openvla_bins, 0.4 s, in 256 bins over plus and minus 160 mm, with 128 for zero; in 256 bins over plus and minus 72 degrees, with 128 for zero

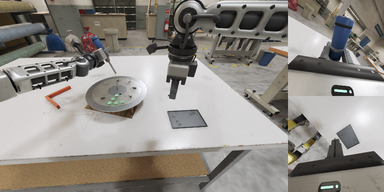R 95 -5 373, 0 79 62, 30 -59 75, 2. L -208 -238 604, 19 -60 77, 89 -22 -39, 34. Base. Head -4 38. Camera 394, 0 -79 -62

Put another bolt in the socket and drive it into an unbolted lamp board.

128 128 128 128 128 128 0 156 158 86 122 144 112 0 128 128 128 128 128
